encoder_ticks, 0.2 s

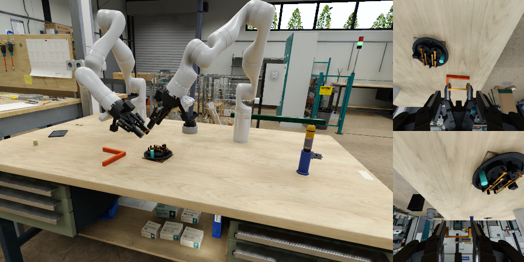R joints 10 42 8 100 -70 61 -44, 533 -47 154, 0 78 -63, -100 0 0, 45. L joints -6 40 -37 90 -13 43 77, 533 15 196, 0 -56 -83, 100 0 0, 63. Camera 1278 377 410, -93 -24 -29, -26 96 3
2163,2530,2136,3188,1248,2748,1544,45,1983,2503,1627,3072,1902,2542,2923,63

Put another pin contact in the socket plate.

2163,2530,2136,3188,1248,2748,1544,36,1988,2510,1629,3073,1904,2534,2923,63
